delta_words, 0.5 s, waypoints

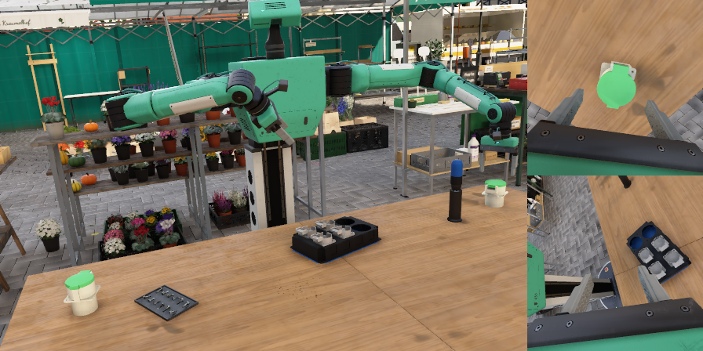R 49 227 1272, 55 71 45, 16 44 -89, 68. L 811 468 1543, 0 100 0, -73 0 69, 93. Base. Camera 600, -2 27 96, 100 7 0

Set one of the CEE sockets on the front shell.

R right 0 tipaway 0 L left 3 down 54 cw 1 B500500500
